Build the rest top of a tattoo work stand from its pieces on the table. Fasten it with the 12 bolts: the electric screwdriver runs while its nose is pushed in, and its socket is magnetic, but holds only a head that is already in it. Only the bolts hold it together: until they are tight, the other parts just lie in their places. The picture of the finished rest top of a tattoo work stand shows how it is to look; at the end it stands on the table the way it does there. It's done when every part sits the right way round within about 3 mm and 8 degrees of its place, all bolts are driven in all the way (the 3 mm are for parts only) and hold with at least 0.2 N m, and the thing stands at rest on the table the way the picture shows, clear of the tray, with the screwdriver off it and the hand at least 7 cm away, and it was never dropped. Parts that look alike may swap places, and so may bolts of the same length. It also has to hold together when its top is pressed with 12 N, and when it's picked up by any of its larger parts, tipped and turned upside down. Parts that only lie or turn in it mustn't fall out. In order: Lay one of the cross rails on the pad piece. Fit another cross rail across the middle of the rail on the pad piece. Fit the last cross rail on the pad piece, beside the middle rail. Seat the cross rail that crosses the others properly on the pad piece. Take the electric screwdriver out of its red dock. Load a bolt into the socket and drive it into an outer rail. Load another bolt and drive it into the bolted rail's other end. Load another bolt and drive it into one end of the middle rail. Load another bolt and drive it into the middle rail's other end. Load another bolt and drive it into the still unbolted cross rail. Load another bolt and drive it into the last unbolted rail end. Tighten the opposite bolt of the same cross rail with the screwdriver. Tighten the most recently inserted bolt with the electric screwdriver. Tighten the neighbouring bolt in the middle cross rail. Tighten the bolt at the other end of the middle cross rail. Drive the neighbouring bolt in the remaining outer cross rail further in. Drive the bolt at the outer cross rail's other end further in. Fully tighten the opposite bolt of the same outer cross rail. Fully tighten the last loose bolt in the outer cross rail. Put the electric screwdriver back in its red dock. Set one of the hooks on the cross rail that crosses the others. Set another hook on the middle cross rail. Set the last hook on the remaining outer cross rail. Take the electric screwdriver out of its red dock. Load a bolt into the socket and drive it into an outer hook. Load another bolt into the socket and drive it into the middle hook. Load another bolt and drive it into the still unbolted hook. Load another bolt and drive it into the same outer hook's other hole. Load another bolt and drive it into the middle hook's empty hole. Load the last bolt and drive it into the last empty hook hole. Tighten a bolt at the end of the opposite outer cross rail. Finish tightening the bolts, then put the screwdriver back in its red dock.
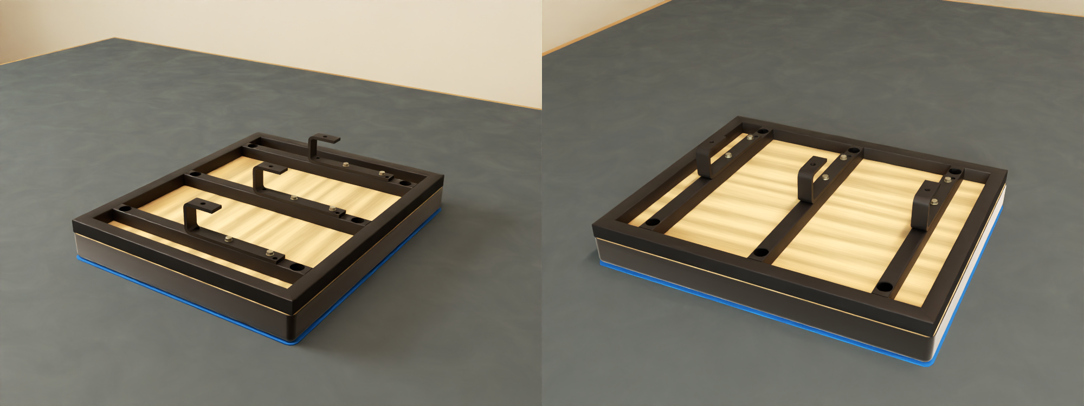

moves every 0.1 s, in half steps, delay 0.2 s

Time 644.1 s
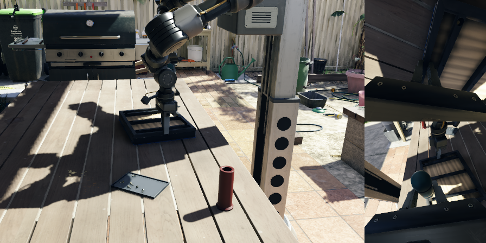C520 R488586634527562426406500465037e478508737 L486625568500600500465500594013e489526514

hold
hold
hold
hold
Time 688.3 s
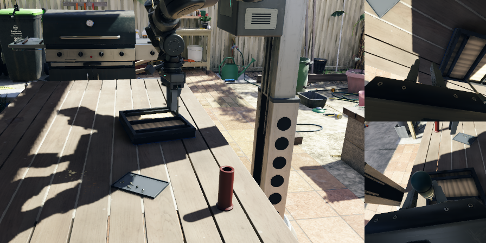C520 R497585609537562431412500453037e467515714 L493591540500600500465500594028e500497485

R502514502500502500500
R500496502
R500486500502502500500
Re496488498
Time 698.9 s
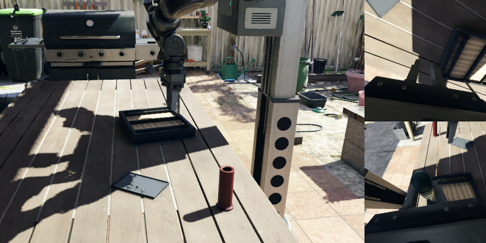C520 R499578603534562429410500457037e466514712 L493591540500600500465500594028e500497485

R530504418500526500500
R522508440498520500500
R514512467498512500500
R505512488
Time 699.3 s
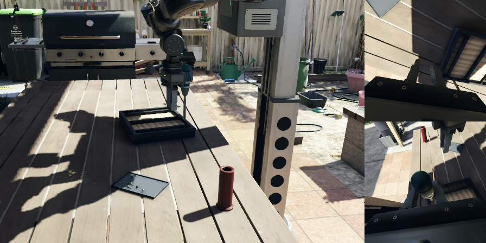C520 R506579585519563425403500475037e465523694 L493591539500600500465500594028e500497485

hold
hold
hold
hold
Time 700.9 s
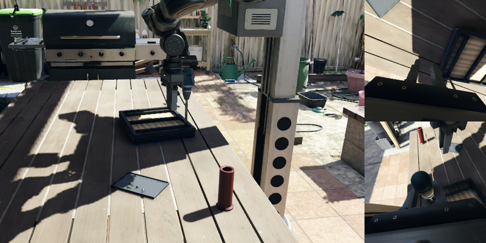C520 R506581584517562424403500478037e466526693 L493591540500600500465500594028e500497485

R502508500
R500506502
hold
hold
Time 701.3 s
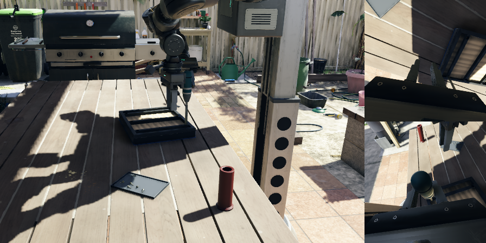C520 R507583583517563424403500477037e467528692 L493591540500600500465500594028e500497485

hold
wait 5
R500500500
hold
R500502500
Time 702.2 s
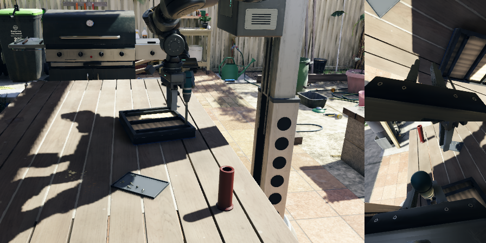C520 R506583584517563424403500478037e467528693 L493591540500600500465500594028e500497485

R498502500
R498500500
R498500502
R500500504
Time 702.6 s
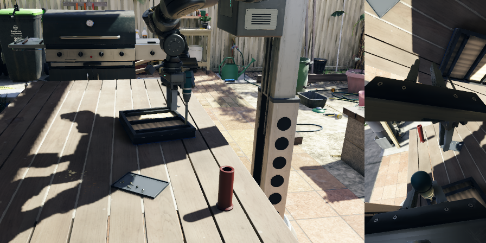C520 R506583583518563424403500477037e467528692 L493591540500600500465500594028e500497485

hold
R502500502
R504500500
R506500498
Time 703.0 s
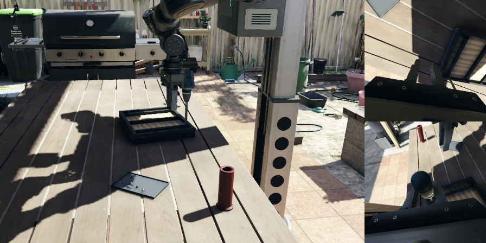C520 R506583584517563424403500478037e467528693 L493591540500600500465500594028e500497485

hold
R502500496
R500500496
R498500496
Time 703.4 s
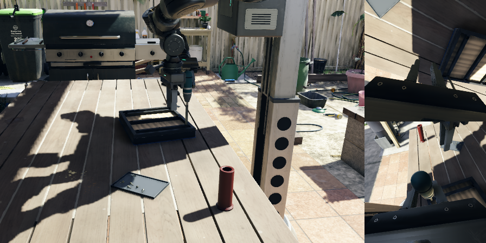C520 R507583584517563424403500478037e467528692 L493591540500600500465500594028e500497485

R496500496
R494500498
hold
R496500502
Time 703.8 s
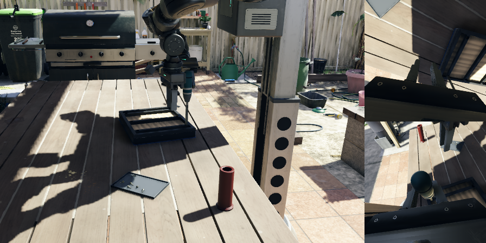C520 R507583583518563425403500478037e466528692 L493591540500600500465500594028e500497485

R498500504
hold
hold
R500498500
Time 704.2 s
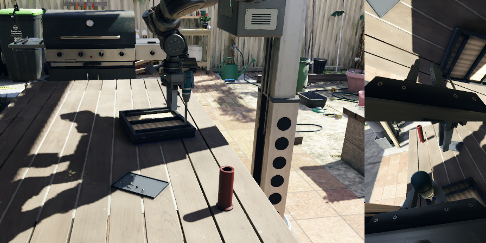C520 R506584583517563424403500478037e467528692 L493591540500600500465500594028e500497485

hold
R500500500
R500502500
hold
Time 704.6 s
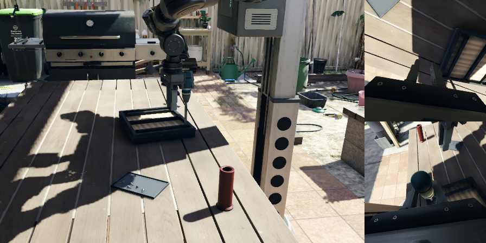C520 R506584583517563424403500478037e467528692 L493591540500600500465500594028e500497485

R500502502
R500504502
hold
R500502500502500500500
hold
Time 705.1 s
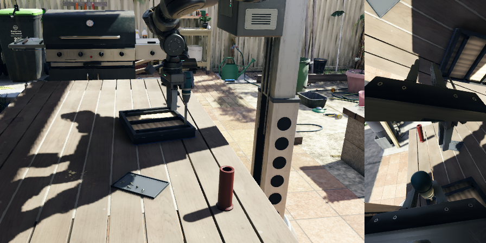C520 R506584583517563424403500478037e467528693 L493591540500600500465500594028e500497485

hold
hold
R500500502
hold
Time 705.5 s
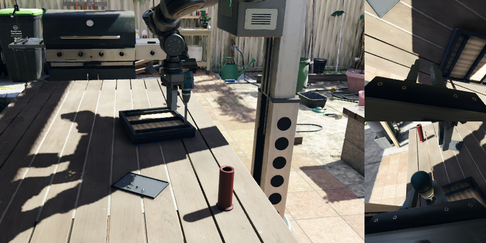C520 R506584583517563425403500478037e467528692 L493591540500600500465500594028e500497485

hold
hold
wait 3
R500500500
hold
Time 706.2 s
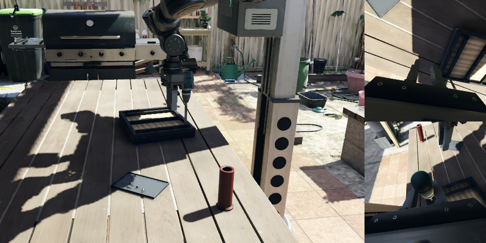C520 R506584583517563424403500477037e467528692 L493591540500600500465500594028e500497485

R498500500502500502500
hold
R496500502
R498500504
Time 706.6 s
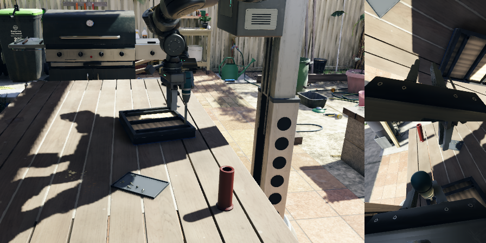C520 R506584583518564425403500477037e466527692 L493591540500600500465500594028e500497485

R500500506
hold
R500502502
R502500500
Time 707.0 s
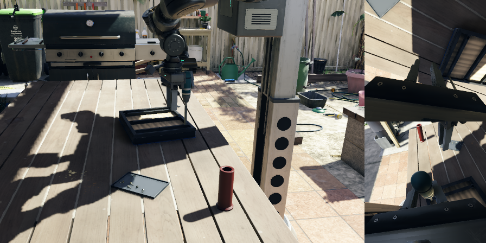C520 R506584584517564425403500478037e467528693 L493591540500600500465500594028e500497485

hold
R502500500
hold
R500502502
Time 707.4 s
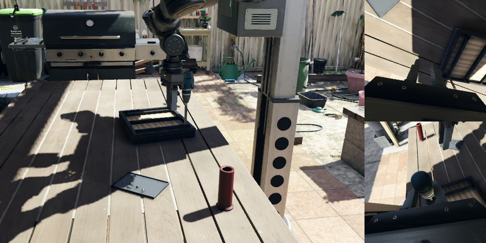C520 R506584584517564425403500478037e467528692 L493591540500600500465500594028e500497485

hold
R500502502
hold
R500502502500500500500
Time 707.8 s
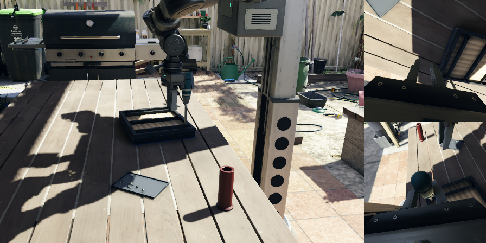C520 R506585584517564425403500478037e467529692 L493591540500600500465500594028e500497485

R500502500
hold
R500504500500500500500
hold
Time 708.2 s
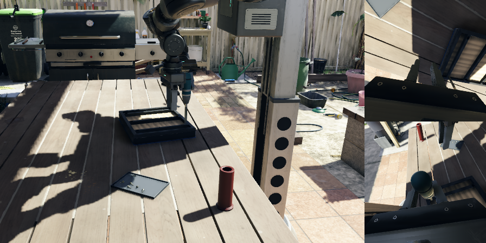C520 R506585584517563425403500478037e467529693 L493591540500600500465500594028e500497485

R500502502
R500500502
hold
R500500500
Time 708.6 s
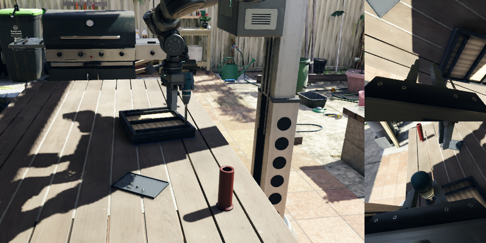C520 R506585584517563424403500478037e467529693 L493591540500600500465500594028e500497485

hold
hold
R500498500500500500500
hold
hold
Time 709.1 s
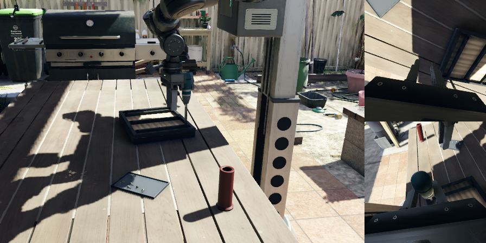C520 R506585584517563424403500478037e467529693 L493591540500600500465500594028e500497485

hold
hold
hold
hold
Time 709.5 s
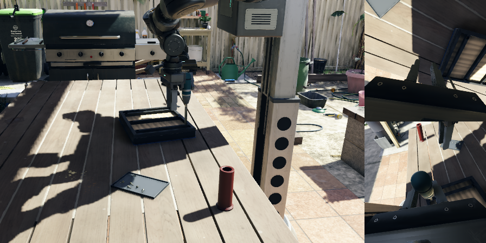C520 R506585584517563424403500478037e467529693 L493591540500600500465500594028e500497485

hold
R500500502
R500504502
R500508502
hold
R500506500
